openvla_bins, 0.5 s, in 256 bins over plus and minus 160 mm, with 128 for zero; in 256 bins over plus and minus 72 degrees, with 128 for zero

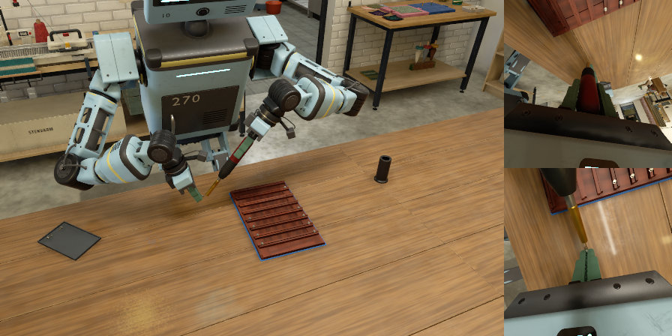R -164 86 1235, 38 69 62, 29 55 -79, 2. L -35 -46 1189, -60 74 31, -14 28 -95, 30. Base. Camera 1604, 1 -82 -57

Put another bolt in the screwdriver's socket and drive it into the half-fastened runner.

136 126 129 128 128 128 0 128 128 128 128 128 128 1 128 128 128
